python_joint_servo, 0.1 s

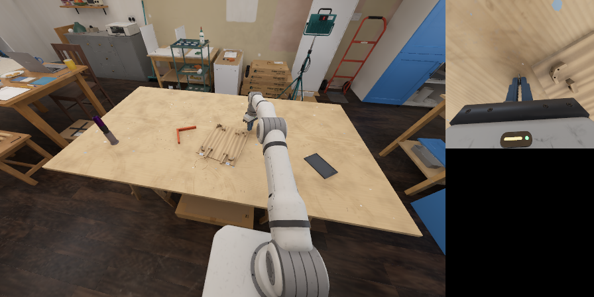R joints -10 71 36 0 73 -40, 804 125 13, 0 0 -100, -76 64 0, 6. Torso joints 405. Base. Head 10 48. Camera 1 164 675, 66 12 -74, 18 -98 0
arm.servo_j([-0.166, 1.237, 0.636, 0.001, 1.271, -0.706])
arm.gripper.move(0.006)
torso.move(0.405)
base.move(0.000, 0.000, 0.000)
head.move(0.182, 0.836)

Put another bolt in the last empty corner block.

arm.servo_j([-0.160, 1.197, 0.660, 0.001, 1.288, -0.685])
arm.gripper.move(0.003)
